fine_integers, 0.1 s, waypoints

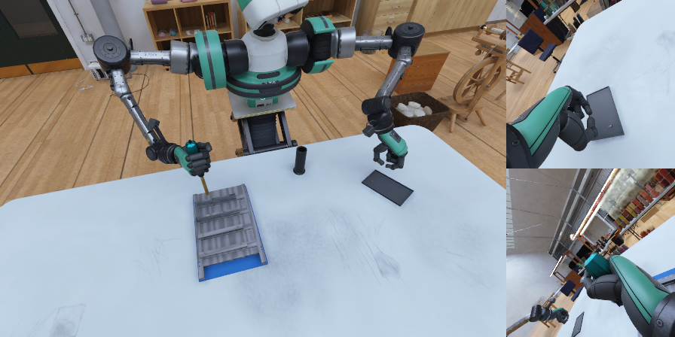R 425 -244 249, 8 99 8, 98 -10 18, 0, tips 36 65 102, 20 36 71, 5 35 71, -9 29 68, -21 28 67. L 485 306 92, -5 -4 -100, -75 -66 7, 0, tips 17 -37 106, 19 -57 108, 6 -43 74, -10 -40 66, -21 -39 60. Base. Camera 958 -240 694, -69 13 -71, 23 97 -5
42524,-24447,24918,-11280,-12400,-14432,0,3603,6465,10231,1968,3615,7066,529,3452,7068,-895,2938,6790,-2059,2799,6670,48463,30571,9205,28036,-12727,-441,0,1720,-3685,10623,1875,-5708,10759,644,-4326,7413,-991,-4013,6615,-2099,-3911,5970,0,0,0

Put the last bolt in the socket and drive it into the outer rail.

42460,-24408,24888,-11280,-12550,-14435,0,3471,7414,9639,2167,4313,5364,516,4456,5373,-1081,4235,4916,-2255,3816,4587,48906,32140,7586,28773,-4435,110,0,1712,-3698,10621,1871,-5650,10767,641,-4335,7379,-995,-4010,6616,-2082,-3913,5981,39,46,1
